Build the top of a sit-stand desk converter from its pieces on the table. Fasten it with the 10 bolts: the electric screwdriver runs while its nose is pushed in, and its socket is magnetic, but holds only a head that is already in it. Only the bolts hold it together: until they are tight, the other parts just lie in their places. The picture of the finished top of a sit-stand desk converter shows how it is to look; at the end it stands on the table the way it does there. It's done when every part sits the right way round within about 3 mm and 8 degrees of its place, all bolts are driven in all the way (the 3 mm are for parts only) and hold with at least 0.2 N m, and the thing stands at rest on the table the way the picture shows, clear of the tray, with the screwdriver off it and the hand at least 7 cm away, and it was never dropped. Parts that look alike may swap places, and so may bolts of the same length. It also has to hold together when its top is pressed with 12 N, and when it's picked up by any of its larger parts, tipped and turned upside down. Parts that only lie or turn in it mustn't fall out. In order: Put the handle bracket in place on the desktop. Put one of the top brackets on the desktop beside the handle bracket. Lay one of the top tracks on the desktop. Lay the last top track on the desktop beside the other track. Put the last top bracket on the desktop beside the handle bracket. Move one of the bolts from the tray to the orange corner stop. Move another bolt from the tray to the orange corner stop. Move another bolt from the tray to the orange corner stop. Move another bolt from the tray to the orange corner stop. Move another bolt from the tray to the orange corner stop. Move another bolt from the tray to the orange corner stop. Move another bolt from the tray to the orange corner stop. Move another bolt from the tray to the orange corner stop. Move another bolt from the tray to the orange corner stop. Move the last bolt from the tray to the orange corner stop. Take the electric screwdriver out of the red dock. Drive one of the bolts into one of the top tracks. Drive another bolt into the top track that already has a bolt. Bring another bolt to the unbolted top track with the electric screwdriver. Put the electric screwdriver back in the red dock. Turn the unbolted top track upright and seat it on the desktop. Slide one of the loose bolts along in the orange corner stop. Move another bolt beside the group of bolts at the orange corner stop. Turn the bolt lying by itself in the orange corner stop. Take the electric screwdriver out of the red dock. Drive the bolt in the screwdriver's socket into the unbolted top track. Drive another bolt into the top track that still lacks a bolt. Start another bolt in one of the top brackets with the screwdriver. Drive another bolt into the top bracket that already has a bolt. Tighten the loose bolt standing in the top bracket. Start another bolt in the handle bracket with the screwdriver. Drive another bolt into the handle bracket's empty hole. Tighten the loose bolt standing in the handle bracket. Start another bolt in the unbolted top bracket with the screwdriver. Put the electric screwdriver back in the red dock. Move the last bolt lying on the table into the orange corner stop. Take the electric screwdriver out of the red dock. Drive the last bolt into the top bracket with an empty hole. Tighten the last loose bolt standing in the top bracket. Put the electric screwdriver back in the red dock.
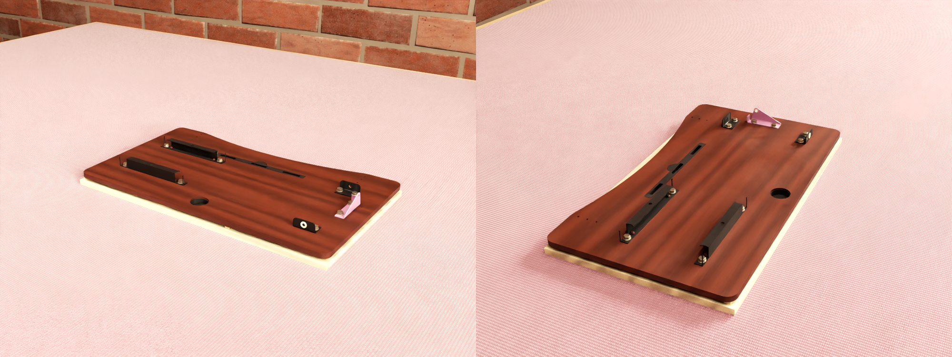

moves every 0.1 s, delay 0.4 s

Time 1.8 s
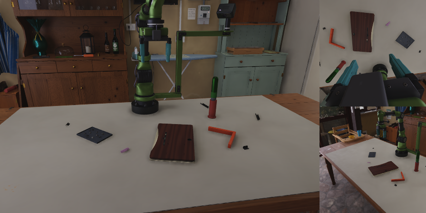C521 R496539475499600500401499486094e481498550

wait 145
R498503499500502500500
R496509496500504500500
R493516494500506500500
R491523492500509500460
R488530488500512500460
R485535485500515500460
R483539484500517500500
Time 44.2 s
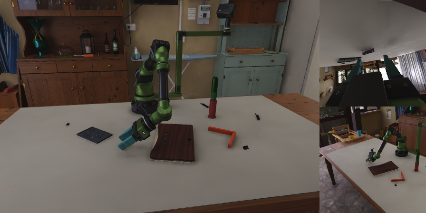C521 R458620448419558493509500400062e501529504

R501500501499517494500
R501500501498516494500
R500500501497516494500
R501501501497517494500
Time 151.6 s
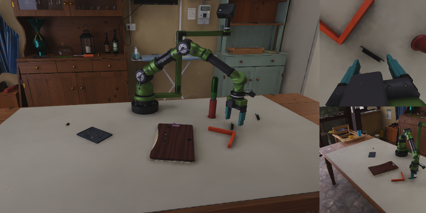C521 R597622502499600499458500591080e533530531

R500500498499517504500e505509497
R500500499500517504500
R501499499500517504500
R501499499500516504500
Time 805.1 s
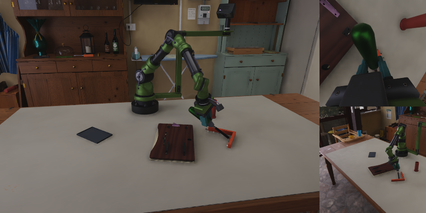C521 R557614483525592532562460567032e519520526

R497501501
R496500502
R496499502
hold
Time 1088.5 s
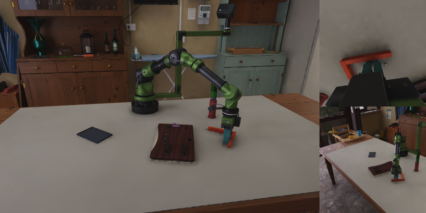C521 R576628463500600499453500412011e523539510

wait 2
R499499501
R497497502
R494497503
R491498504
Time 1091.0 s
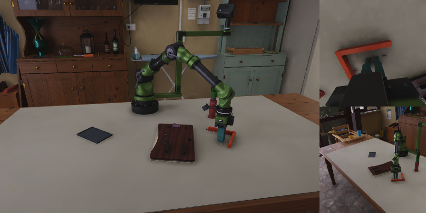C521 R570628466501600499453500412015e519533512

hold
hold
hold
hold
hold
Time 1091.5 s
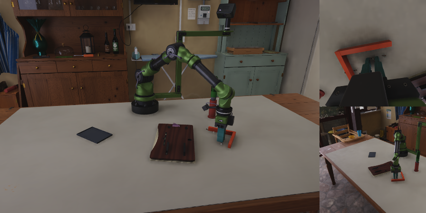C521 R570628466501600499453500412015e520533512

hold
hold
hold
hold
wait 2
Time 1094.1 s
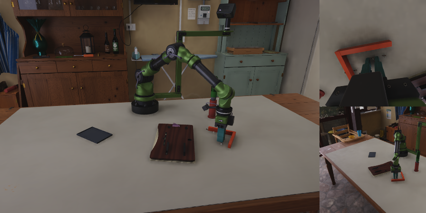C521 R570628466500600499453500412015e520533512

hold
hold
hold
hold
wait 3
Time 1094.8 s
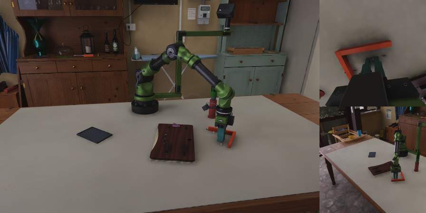C521 R570628466500600499453500412015e520533512

hold
hold
hold
hold
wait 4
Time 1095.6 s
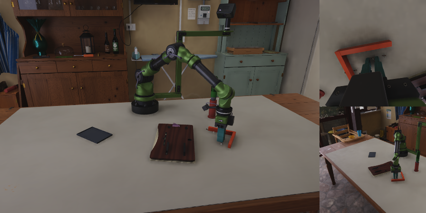C521 R570628466500600499453500412015e520533512

hold
hold
hold
hold
hold
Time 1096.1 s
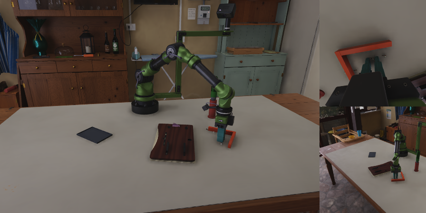C521 R570628466500600499453500412015e520533512

hold
hold
hold
hold
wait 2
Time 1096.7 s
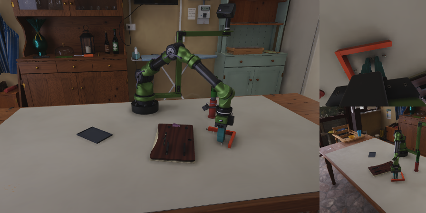C521 R570628466500600499453500412015e520533512

R500496500
R499491500
R500490500500498500500
R501494500500494500500
R502497500500490500500
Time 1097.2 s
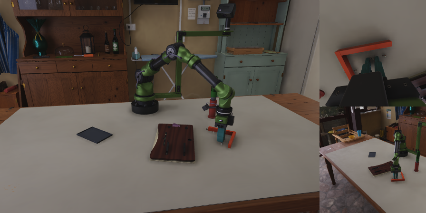C521 R570628466500600499453500412015e520533512

R502497500500487500496
R501497500500485500500
R501498501500483500500
R502498501500482500500
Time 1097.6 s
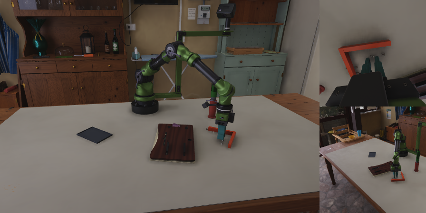C521 R571625466501600499458500409015e519532513

R502498501500482501500
R503498501500482500500
R503498500500481500500
R502498500500482500500
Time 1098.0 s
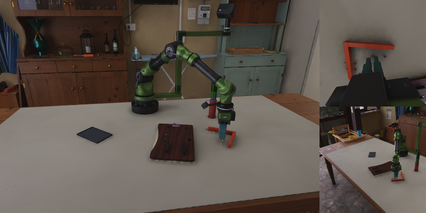C521 R571624467501600499481500402011e518532512

R501498501500482500500
R501498500500482500500
R502497501500482500500
R502498501500482500500
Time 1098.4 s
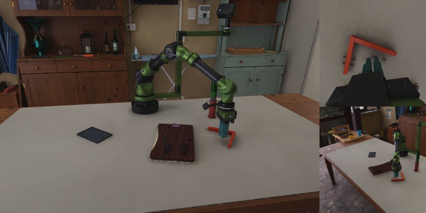C521 R573623467500600500510500400011e518532511

R502498501500482500500
R502498500500482500500
R502498500500482500500
R502498501500482500500
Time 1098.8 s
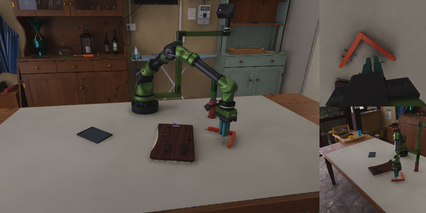C521 R573622467500600499537499407011e517533511

R502498501500482500500
R502498500500485500500
R502499500500487500500
R501499501500491500500
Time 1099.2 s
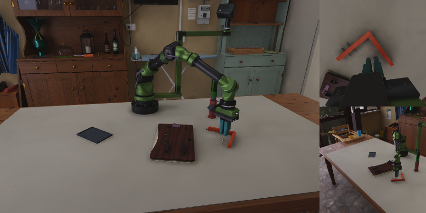C521 R574621467500600499561499421011e516533510

R501499501500494500500
hold
R500500500500499500500
R500500500
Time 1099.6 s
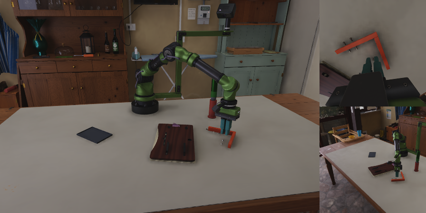C521 R575620467500600500577499436011e516533509

hold
hold
hold
hold
hold
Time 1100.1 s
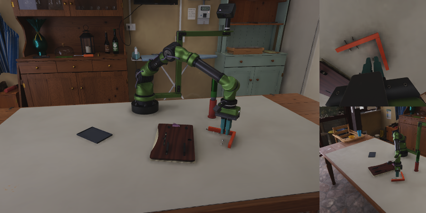C521 R575620468500600500580500439011e516533509

hold
hold
hold
hold
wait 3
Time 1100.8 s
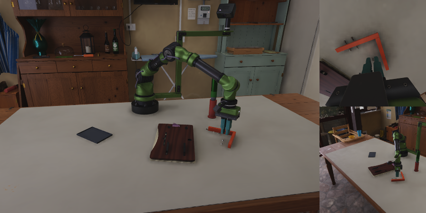C521 R575620468500600500579500439011e516533509

hold
hold
hold
hold
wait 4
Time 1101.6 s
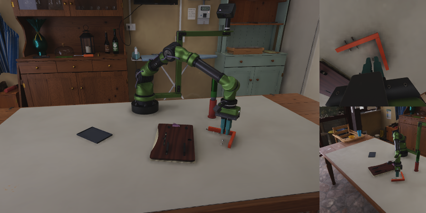C521 R575620468500600500579499439011e516533509

hold
hold
hold
hold
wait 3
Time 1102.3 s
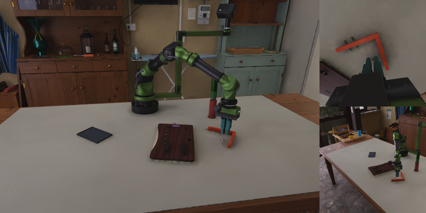C521 R575620468500600500579500439011e516533509

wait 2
R497501497500502500500
R494501494500505500500
R492502491500507500500
R490503490500508500500
R493508492500506500500
R497513497500503500500
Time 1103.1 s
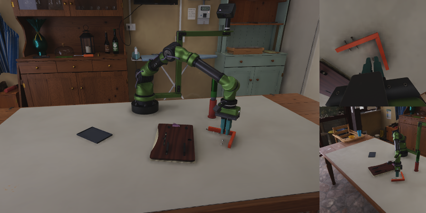C521 R575620467500600499579499438011e516533509

R499514499
R500512500
R500509500
R500507500
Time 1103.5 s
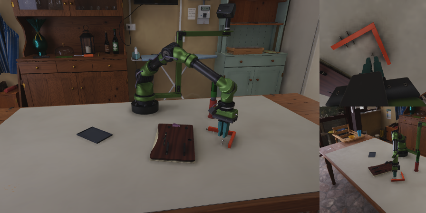C521 R571622463500600500572499431011e514534508

R500504500
R500501500500500500497
hold
hold
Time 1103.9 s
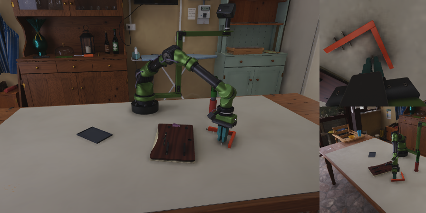C521 R571627463500600500571500430011e515537507

hold
R500500500500500500497
hold
hold
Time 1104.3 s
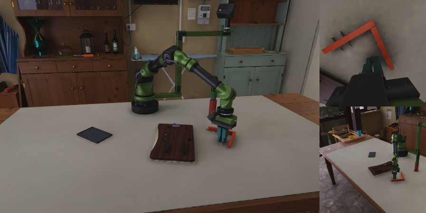C521 R571628463500600500571500430008e515537506

hold
hold
hold
hold
hold
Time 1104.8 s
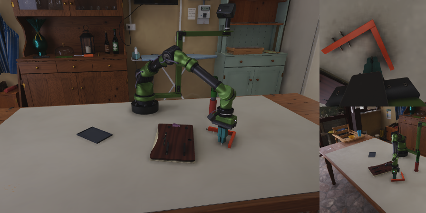C521 R571628463500600500571500430006e515537506

hold
hold
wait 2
R500496500
R500492501
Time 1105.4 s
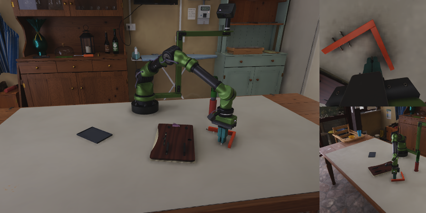C521 R571628463500600500571500430006e515537506

R499488503500499500500
R496485506500497500500
R492485515500494500500
R488487524500491500500
R486492530500489500500
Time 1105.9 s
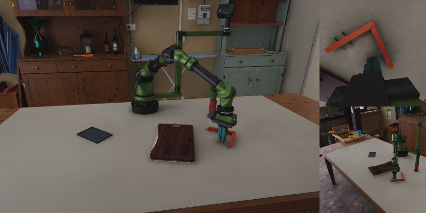C521 R571626464500600500572500430006e515536507

R485497533500488500500
R484502530500489500500
R487505525501490500500
R491507516501494501500
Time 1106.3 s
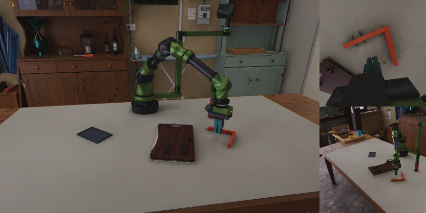C521 R567620471501600499579499438006e511528510

R494508508500497501500
R497505503500498500500
R499502501
hold
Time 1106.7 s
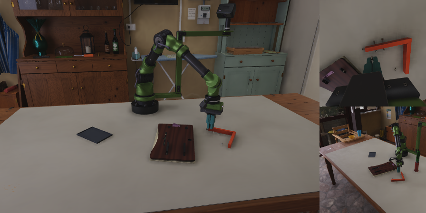C521 R561621484501600500587499451006e505520515

hold
hold
hold
hold
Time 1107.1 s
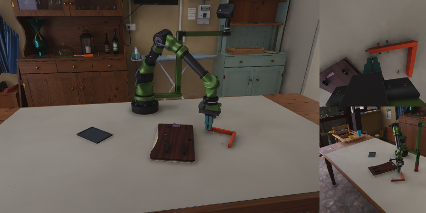C521 R560623485501600500589499453006e505519516

hold
hold
hold
hold
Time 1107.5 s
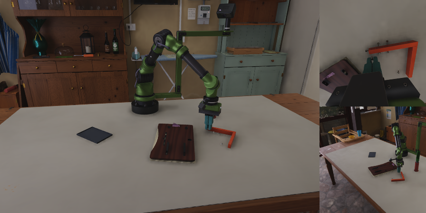C521 R560623485501600500588499453006e505519516

hold
R500502500
R501507500
R501510501
R501510501
R501508501
R500506501
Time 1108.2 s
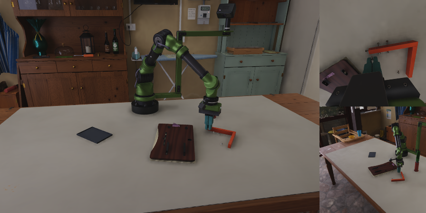C521 R560623485501600500588499453006e505519515

R500504501
hold
R500500500500500500504
hold
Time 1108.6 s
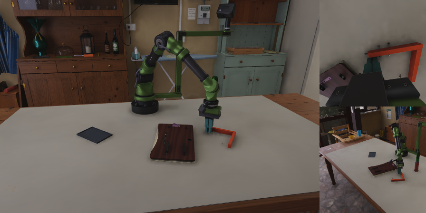C521 R561627486501600500588499453006e506521514

hold
hold
hold
hold
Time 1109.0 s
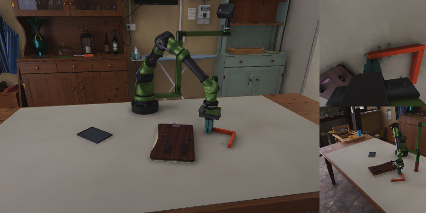C521 R561628486501600500589499453006e507522514

R500499500
R500496500
R500494500
R500494500
R500495500
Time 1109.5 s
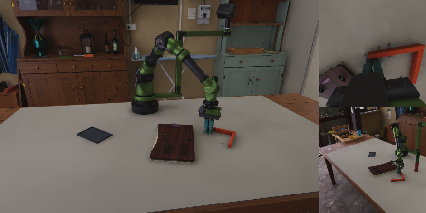C521 R561628486501600500589499453010e506522514

hold
hold
hold
hold
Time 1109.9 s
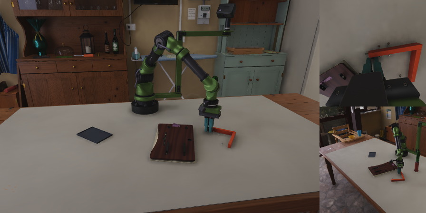C521 R560626486501600500588499453010e506521515

hold
hold
hold
hold
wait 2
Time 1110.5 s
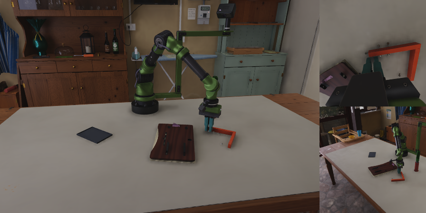C521 R560625486501600500588499453010e506520515

hold
hold
hold
hold
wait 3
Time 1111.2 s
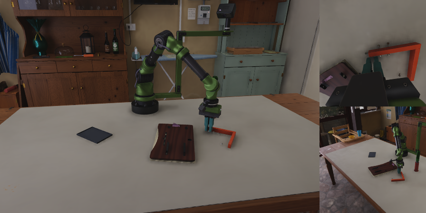C521 R560625486501600500588499453010e506520515

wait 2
R501499498500501500500
R502495495500502500500
R505492489500503500500
R509490480500505500500
R513491472500507500500
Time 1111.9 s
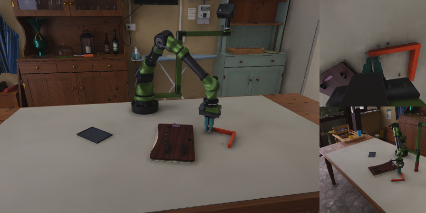C521 R560625486501600500588499453010e506520515

R516493465500509500500
R516495464500509500500
R514497468500508500500
R511499474500506500500
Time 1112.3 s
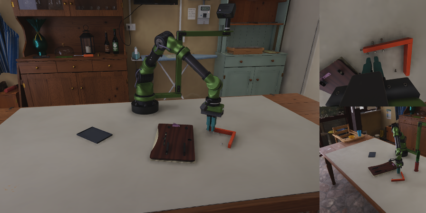C521 R563622481501600500586499449010e506522514

R508500483499504500500
R505500490499503500500
hold
hold
